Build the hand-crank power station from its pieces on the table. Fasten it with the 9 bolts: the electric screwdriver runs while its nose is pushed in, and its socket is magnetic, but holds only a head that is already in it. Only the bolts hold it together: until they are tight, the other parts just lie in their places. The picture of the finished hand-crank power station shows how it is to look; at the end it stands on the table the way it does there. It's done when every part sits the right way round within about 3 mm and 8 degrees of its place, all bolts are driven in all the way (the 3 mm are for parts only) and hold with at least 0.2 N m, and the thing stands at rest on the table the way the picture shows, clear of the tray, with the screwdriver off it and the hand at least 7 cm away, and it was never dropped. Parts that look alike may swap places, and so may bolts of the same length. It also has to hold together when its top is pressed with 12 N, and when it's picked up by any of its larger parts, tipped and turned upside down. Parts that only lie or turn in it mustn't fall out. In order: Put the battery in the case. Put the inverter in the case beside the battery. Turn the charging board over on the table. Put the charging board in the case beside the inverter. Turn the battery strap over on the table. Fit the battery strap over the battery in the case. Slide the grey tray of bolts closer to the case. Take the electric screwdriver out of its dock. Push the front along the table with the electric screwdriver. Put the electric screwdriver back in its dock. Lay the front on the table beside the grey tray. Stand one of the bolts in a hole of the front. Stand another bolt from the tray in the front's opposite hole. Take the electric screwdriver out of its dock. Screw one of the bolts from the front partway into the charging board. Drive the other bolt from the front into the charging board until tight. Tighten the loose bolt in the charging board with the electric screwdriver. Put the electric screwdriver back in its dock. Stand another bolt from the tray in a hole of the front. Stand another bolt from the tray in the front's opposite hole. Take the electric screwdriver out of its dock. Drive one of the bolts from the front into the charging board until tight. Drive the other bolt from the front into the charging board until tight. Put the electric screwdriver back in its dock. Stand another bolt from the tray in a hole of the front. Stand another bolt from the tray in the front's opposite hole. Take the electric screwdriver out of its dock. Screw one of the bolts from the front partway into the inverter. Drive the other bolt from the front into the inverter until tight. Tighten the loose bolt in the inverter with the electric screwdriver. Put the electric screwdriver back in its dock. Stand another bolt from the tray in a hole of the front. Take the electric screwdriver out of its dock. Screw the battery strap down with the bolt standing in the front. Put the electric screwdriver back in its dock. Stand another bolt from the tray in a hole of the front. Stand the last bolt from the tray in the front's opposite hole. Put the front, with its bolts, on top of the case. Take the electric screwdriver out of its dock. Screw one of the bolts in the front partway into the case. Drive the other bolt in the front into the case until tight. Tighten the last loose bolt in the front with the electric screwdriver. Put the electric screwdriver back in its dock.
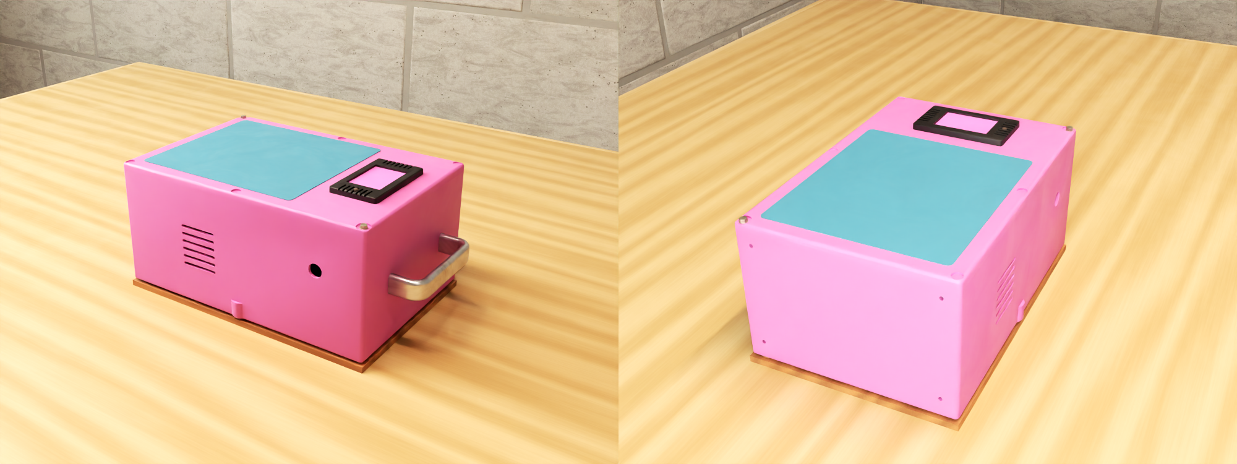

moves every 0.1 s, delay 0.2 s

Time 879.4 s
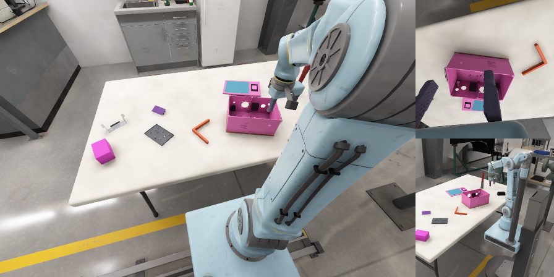C551 R558594358500600501403500475072e539517283

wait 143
R500501500
Re500493503
Re500488505
Re501486506
Re501486506
Re501484507
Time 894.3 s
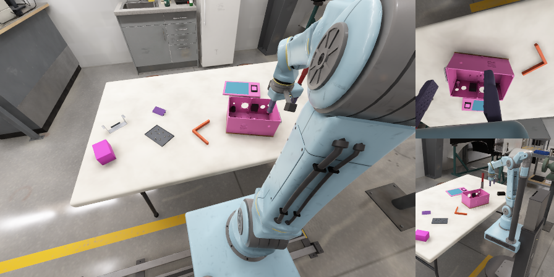C551 R558598358500600501403500475072e539516284

Re500483508
Re501482509
Re501480511
Re501480512
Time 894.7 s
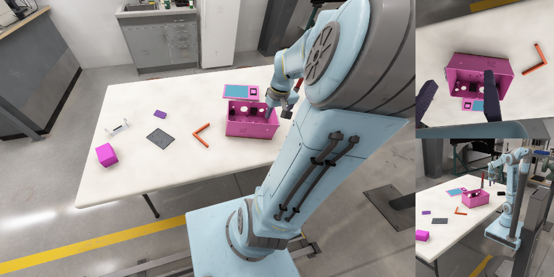C551 R558606358500600500403500475072e540517288

Re501481512
Re501482512
Re501483511
Re501484511
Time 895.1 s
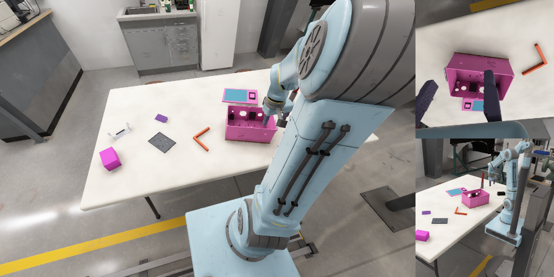C551 R558616358500600500403500475072e540519293

Re501486511
R500499500e501488509
Re501490508
hold
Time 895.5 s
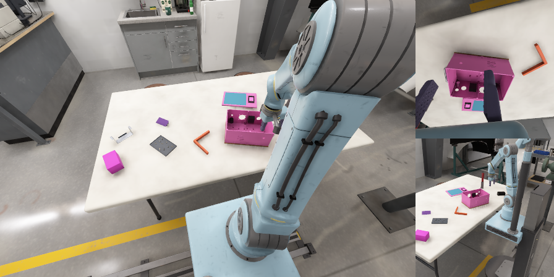C551 R558623358500600500403500475072e540519298

Re501494504
hold
hold
hold
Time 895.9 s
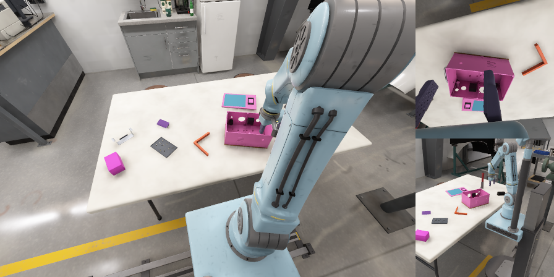C551 R558626358500600501403500475072e541520300

hold
hold
hold
hold
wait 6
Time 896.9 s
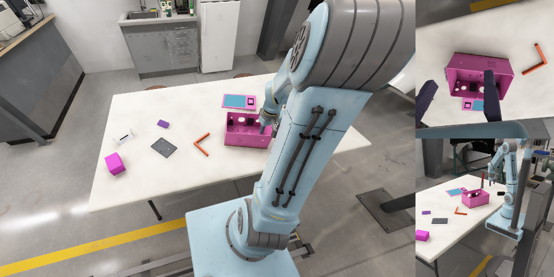C551 R558626358500600501403500475072e541521300

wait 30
B500502500
B500511500
B500525500
B501540500
B501550500
B500554500
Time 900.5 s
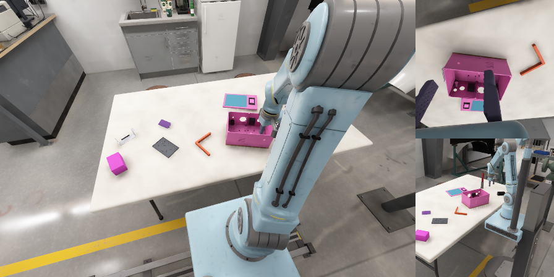C551 R558626358500600501403500475072e538521299

B500550500
B501541499
B501528499
B500512500
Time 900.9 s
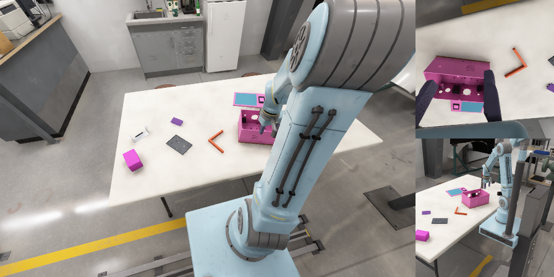C551 R558626358500600501403500475072e539521299

hold
hold
hold
hold
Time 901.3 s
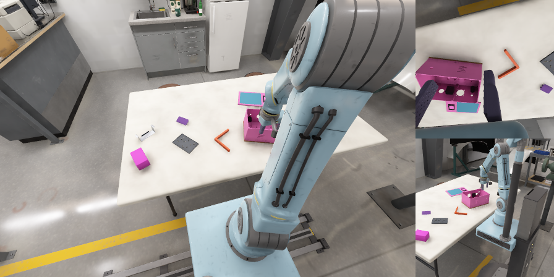C551 R558626358500600501403500475072e541521299

hold
hold
hold
hold
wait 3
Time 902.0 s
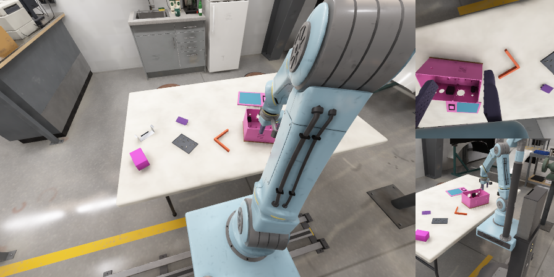C551 R558626358500600501403500475072e541521300

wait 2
R492502500
R480505500500499500500
R467510500500497500500
R457513501500497500500
R450514502500497500500
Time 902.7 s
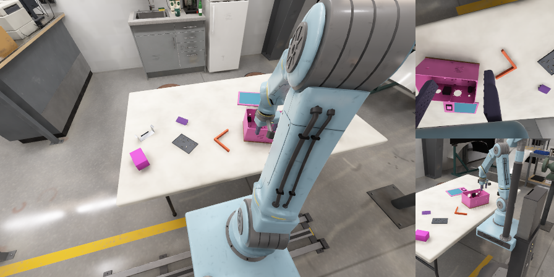C551 R550629358500600501404500473072e539521300

R447514501500497500500
R447515500500496500500
R448515500500496500500
R447516500500497501500
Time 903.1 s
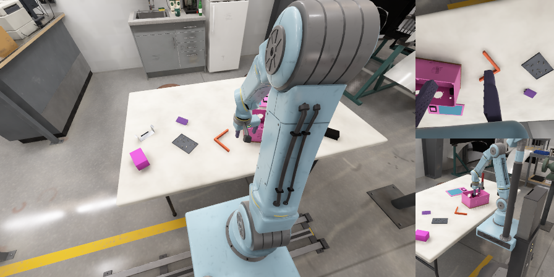C551 R525636358501600500405501468072e532522305

R445516500500497501500
R445516501500497500500
R445515500500496500500
R446515500500496500500
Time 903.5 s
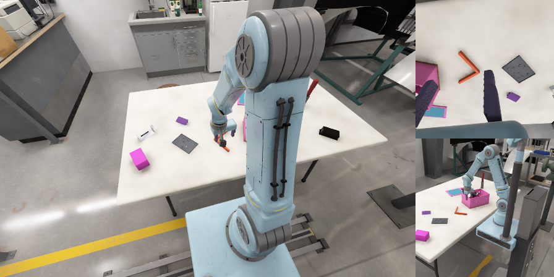C551 R504642359500600500407500464072e521526312

R447516500500497500500
R447516501500497501500
R448514503501496501500
R449513503501496500500
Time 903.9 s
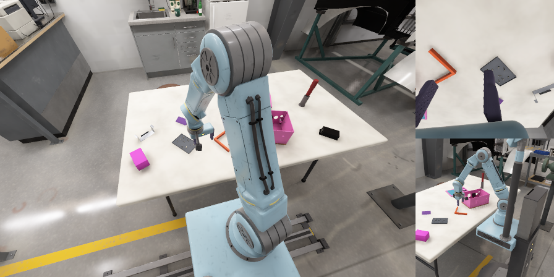C551 R481649359500600500409500459072e507533317

R448514502500497500500
R448515502500497500500
R448516501500497501500
R447516500500496501500
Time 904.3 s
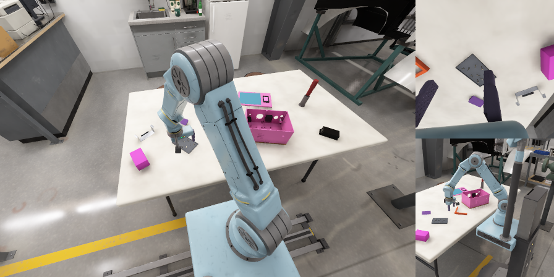C551 R459655360500600500411501455072e493541321

R448515501500496500500
R448515501500497500500
R447516500500497500500
R446517501500497501500
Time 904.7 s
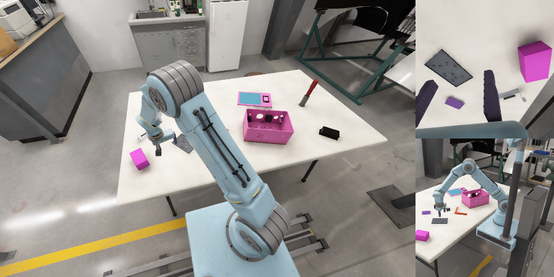C551 R436661360500600500413500450072e479552323

R447516502501497501500
R448515503501496500500
R448515502500496500500
R449515502500497501500
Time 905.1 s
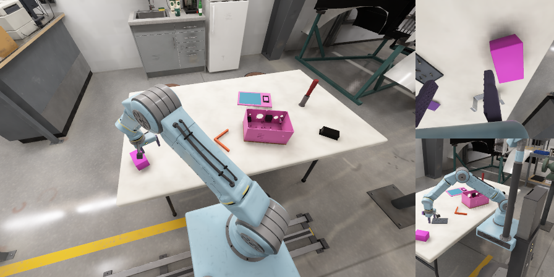C551 R410669361500600501417501445072e465568323

R450515501500497501500
R462515501
R476516501500499500500
R488511501
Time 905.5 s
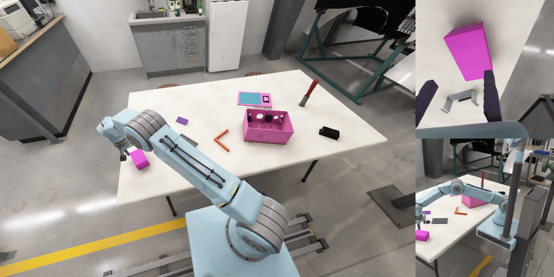C551 R393675362500600500419500442072e455588323

hold
hold
hold
hold
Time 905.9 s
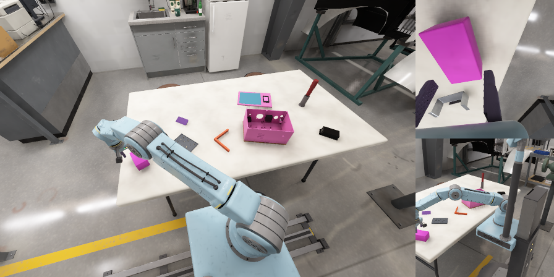C551 R389678362500600500419500442072e453593323

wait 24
R500501500
R502505500
R506513500
R508517500
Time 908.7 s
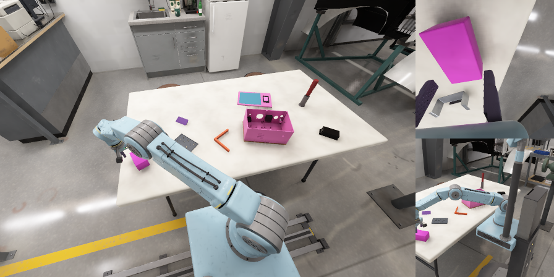C551 R390678362500600500419500442072e453593323

R509518500
R507515500
R504512500
R501510500
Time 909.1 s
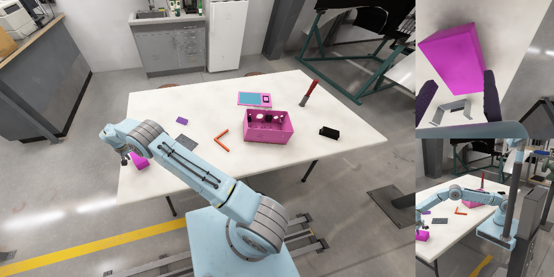C551 R393686362500600500419500442072e453594324

R500510500
R500507500
R500503500
hold
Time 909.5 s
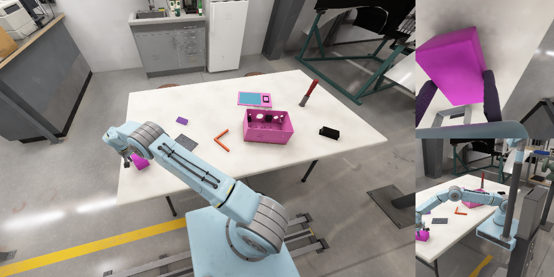C551 R393690362500600500419500442072e453597324

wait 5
R500500500500500501460
R500500500500500501460
R500500500500500500460
R500500499500500500490
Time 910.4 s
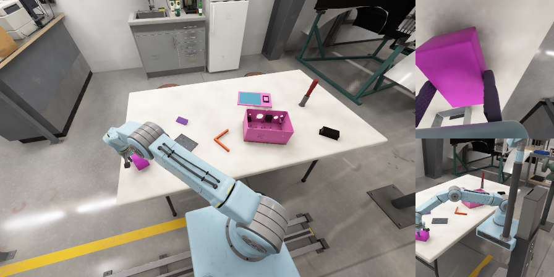C551 R393690362499600500419500442067e453597325

R500500500500500500490
R500500500499500500490
hold
hold
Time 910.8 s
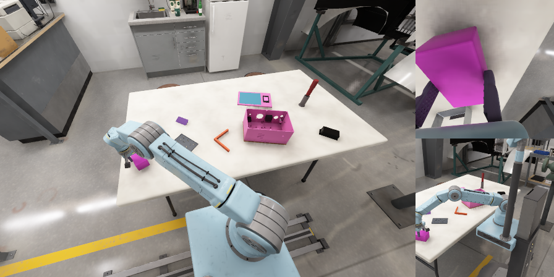C551 R394690362499600500419499442067e453597325

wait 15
R500499499
R502491500
R506481501
R518477506501502500500
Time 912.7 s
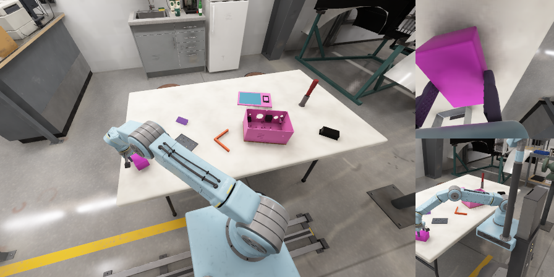C551 R394689362499600499419499442066e454595325

R531480510501504500500
R542485515500505500500
R548487519500506500500
R551489520500506500500
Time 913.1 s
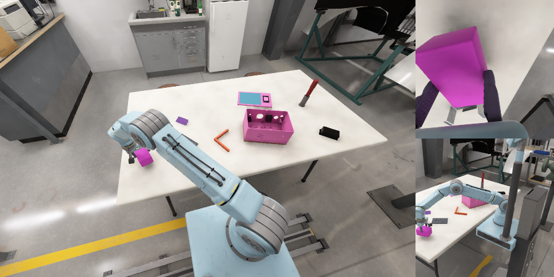C551 R406681366498600500416498446066e461582328

R551488520500506500500
R552488520501506500500
R551488519501506500500
R551490519500506499500
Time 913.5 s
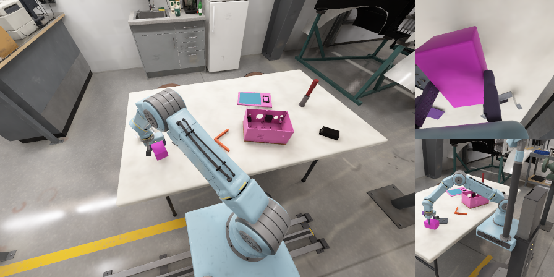C551 R428677374497600500412498454066e473570333

R549491518500506499500
R550490517500506500500
R550488517500506501500
R551487518500506500500
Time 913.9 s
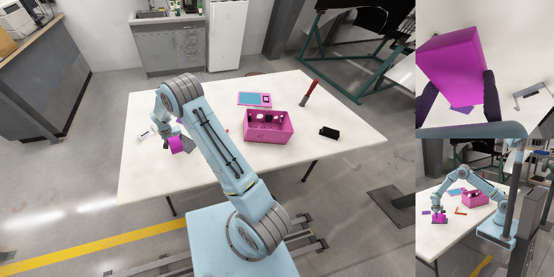C551 R453672383496600501407497463066e486562339

R551488519500506500500
R550489519500506500500
R549489520500506500500
R549489518500506500500
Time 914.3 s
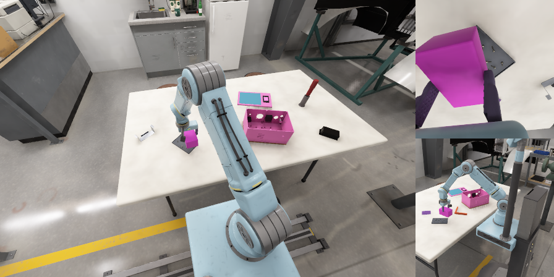C551 R472668390496600501405496470066e500556343

R549489517500506500500
R551490517500506500500
R552490518500506500500
R551489518501506500500
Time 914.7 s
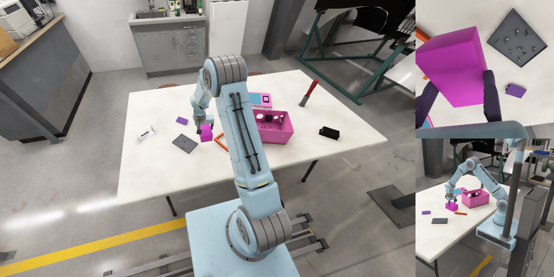C551 R493664398495600501402495479066e514553345

R550489517501506500500
R551489518500506500500
R552489519500506500500
R553489519500506500500
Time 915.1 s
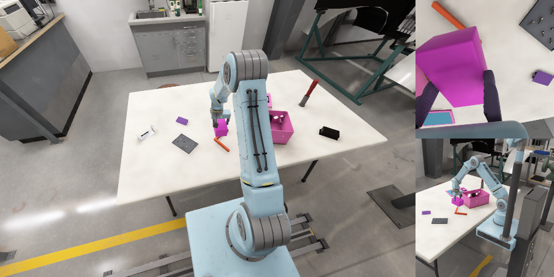C551 R515660405494600502401494488066e527552347

R552489519500506500500
R552488520500507500500
R551487519500507500500
R551488519500506500500
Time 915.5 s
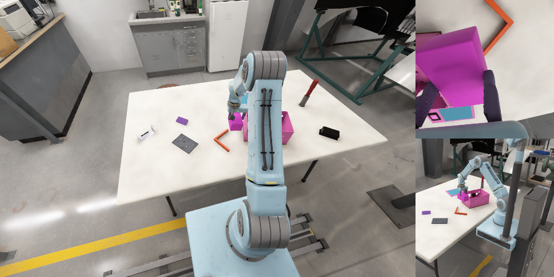C551 R538656414494600502400494498066e540554349

R551490518500506500500
R550491518500506500500
R545492517500505500500
R531500512500504500500
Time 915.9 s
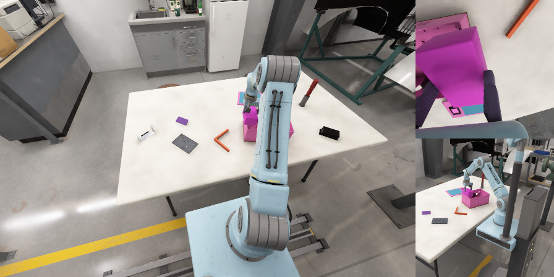C551 R560652421493600502400493507066e551559352

R517510506
R507510502500501500500
R502503501
hold
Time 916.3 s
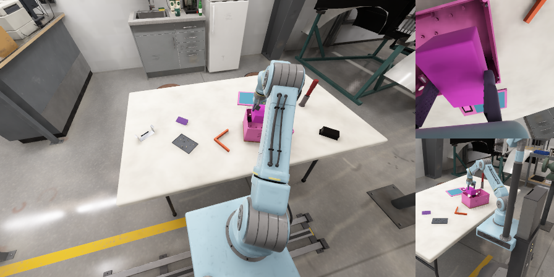C551 R569654425492600502401492511066e556564354

hold
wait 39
R500501500
R498508498
R496516496500500499500
